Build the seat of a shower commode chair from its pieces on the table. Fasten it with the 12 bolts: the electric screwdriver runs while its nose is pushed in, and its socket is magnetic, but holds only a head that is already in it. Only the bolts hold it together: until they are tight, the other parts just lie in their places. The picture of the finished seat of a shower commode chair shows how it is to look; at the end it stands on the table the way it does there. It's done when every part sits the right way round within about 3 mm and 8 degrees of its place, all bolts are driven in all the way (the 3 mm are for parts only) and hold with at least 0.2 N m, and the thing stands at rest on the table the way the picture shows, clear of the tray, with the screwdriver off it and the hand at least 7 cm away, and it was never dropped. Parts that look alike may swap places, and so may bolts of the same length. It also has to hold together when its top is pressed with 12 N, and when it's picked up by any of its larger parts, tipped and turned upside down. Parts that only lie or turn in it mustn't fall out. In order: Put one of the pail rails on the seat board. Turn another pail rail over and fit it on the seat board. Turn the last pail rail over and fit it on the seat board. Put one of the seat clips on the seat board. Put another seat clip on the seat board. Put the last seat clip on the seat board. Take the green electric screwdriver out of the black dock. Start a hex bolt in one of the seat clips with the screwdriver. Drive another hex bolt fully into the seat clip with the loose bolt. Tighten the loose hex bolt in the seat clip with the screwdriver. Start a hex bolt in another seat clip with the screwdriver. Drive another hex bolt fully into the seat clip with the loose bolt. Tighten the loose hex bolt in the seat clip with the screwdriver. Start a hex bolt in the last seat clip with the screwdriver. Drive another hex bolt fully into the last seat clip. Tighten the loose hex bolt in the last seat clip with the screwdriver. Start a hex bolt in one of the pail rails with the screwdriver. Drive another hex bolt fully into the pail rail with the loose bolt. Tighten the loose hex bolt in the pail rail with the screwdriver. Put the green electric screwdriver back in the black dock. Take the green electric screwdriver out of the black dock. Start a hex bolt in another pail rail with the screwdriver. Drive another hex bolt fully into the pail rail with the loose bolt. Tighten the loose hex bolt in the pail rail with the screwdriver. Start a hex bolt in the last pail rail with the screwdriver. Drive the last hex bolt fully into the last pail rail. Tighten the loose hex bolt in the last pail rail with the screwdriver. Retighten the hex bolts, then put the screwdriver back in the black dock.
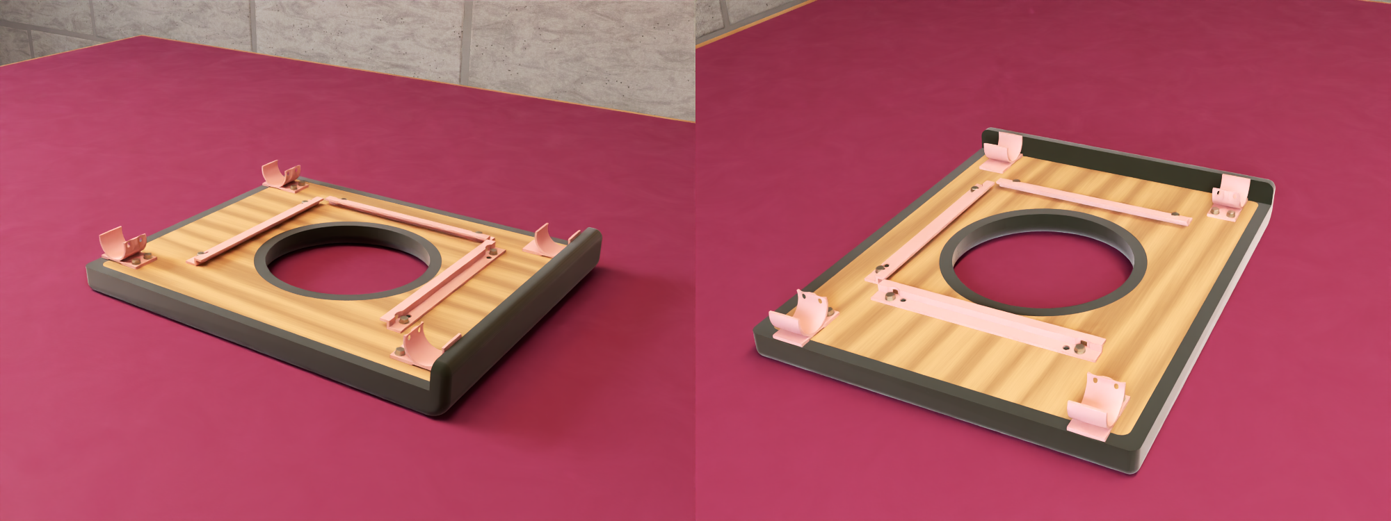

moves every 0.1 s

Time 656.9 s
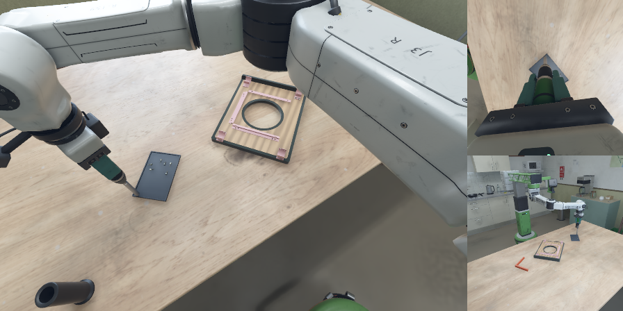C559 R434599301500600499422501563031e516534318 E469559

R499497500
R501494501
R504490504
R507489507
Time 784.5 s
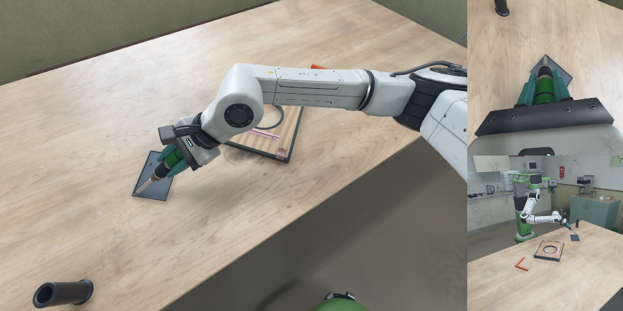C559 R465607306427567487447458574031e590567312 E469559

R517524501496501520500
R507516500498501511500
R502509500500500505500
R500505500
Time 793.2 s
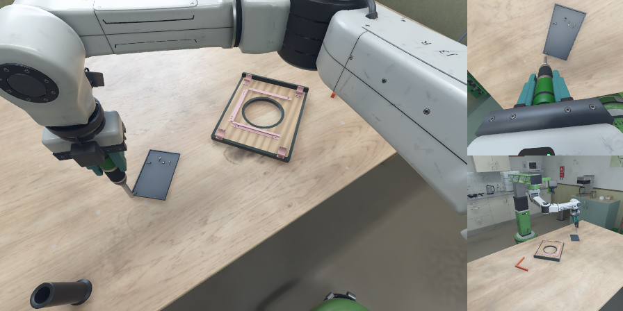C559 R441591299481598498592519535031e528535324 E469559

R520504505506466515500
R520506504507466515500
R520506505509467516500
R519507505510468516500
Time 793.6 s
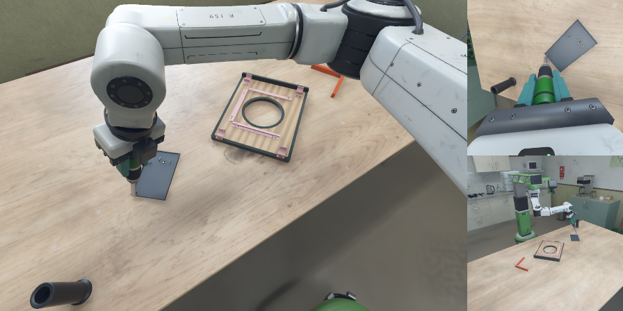C559 R449593302460591495558530576031e549542327 E469559

R518508504512469516500
R518510504514470517500
R519510505516470517500
R518510506517471517500
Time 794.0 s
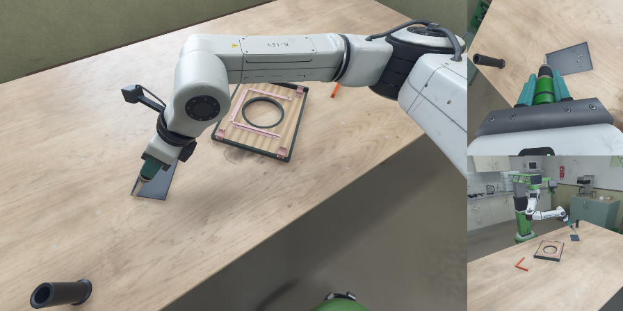C559 R457598304442581491512519597031e570551324 E469559

R517511505518472517500
R517513504520474518500
R516513504521476517500
R514513504521478517500
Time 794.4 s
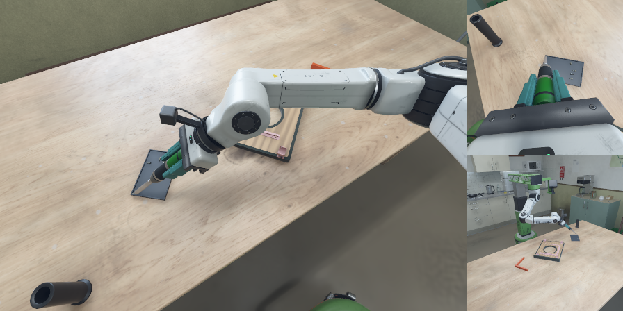C559 R463604306426567488474489596031e587560317 E469559

R512514504520480516500
R511514503520482515500
R509511502518486513500
R507509502515489510500
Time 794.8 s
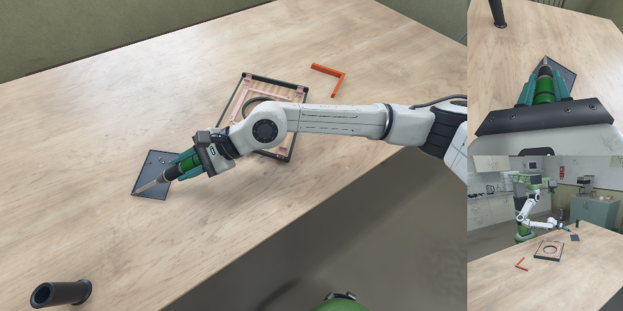C559 R468609307417554486459458581031e597570306 E469559

R504507501510493506500
R501506500504497503500
R500504499
R499502499
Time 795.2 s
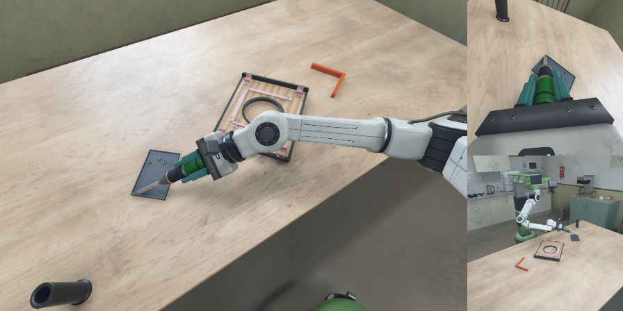C559 R468612307416551485457451576031e599576302 E469559

R498501499
R497500498
R497499498
R496499498
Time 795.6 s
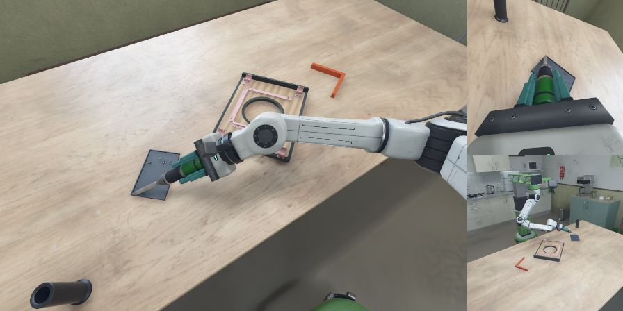C559 R467612307415551486458451576031e598576302 E469559

R496500498e495499498
R497500498497500500500
R497500498491504499500
R497501498484509498500
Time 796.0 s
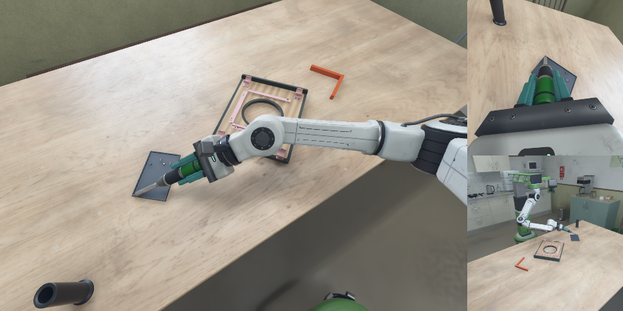C560 R466616304415551486460458582031e597579300 E469559

R497500498477513497500
R497500498472516496500
R497499498469518495500
R498500498467519495500
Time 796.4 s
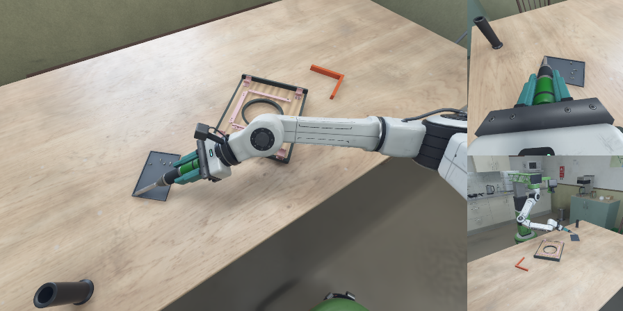C560 R466616305415552486482496598031e597577302 E469559

R498500498467520496500
R498500498467520496500
R498500499467519495500
R497500499467519495500e497501501
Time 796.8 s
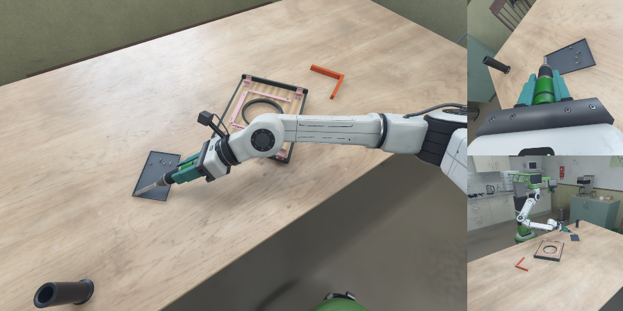C559 R467616307415552488513542590031e598576303 E469559

R498500498467519495500
R498501498467519496500
R498501498467520496500
R498500498467520495500
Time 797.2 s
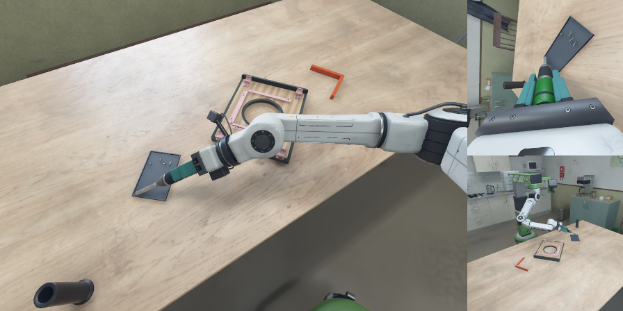C559 R467616307415552489539575554031e598575304 E469559

R498500498467519495500
R497500498467519495500
R497499498469518495500
R498499499472516496500
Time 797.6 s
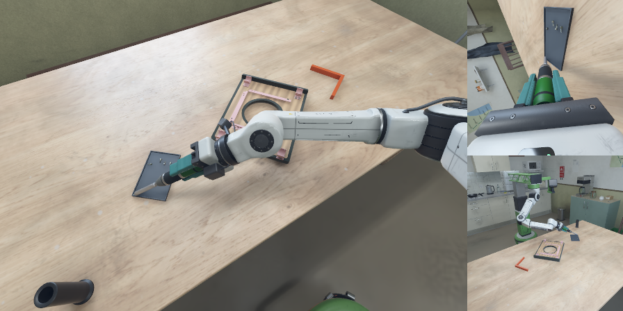C559 R467616307416553489552585504031e597574305 E469559

R498499499478512497500
R498499498485508498500
R499497498492504498500
R501494498497501499500
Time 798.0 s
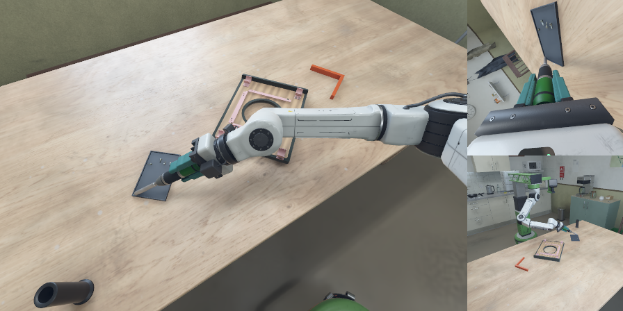C559 R467615307416554489555582483031e597572306 E469559

R499487497500499494500
R493479496501499487500
R482472492503499478500e450440545
R471468490505500471500
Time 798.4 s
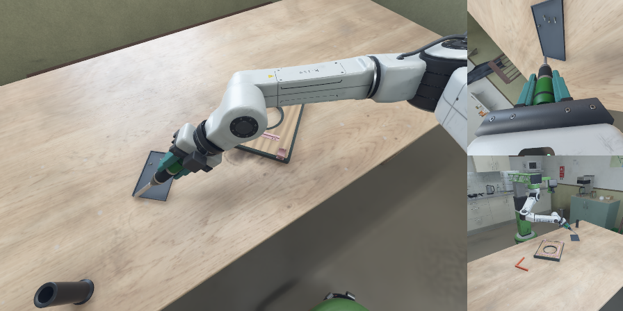C559 R462607304432573490574566486031e586555319 E469559

R462467489506500467500e400440533
R458471488506500466500e391456515
R457477487506500467500
R457481488505500468500
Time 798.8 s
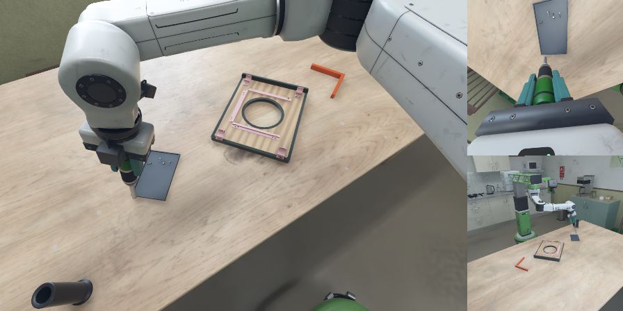C559 R445595299476597497597523490031e542533327 E469559

R461486490505500474500
R472492492504500482500
R485496496502501490500
R494498499
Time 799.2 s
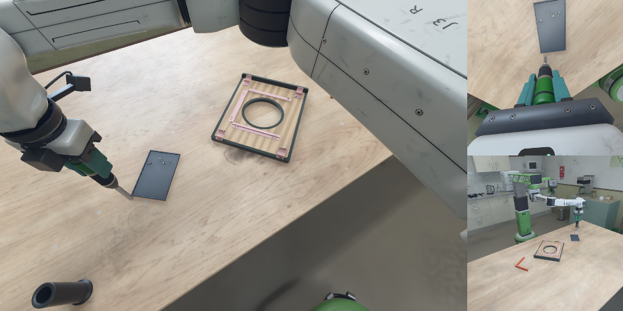C559 R435592296500600501600500490031e514525317 E469559

R499499500500500499500
hold
R500499500
hold
hold
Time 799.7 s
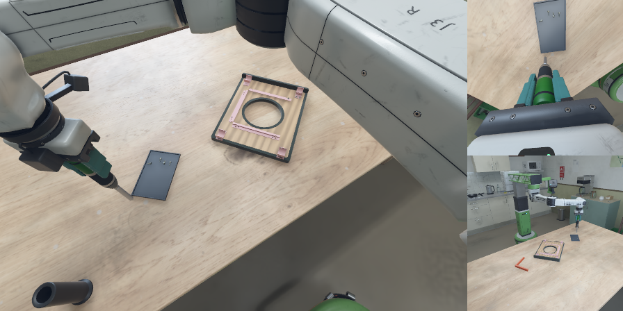C559 R435592297501600501600500490031e513525317 E469559

hold
hold
hold
hold
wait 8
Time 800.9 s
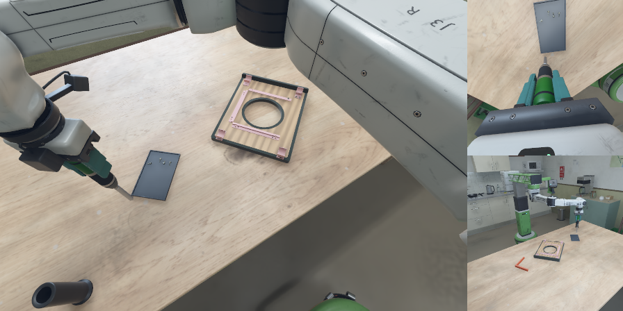C559 R435592297501600501600500490031e513525317 E469559

hold
hold
hold
hold
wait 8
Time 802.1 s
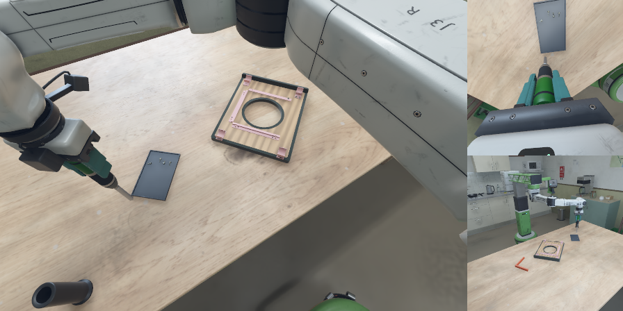C559 R435592297501600501600500490031e513525317 E469559

hold
R500497500
R500494500
R500488500
R500479500
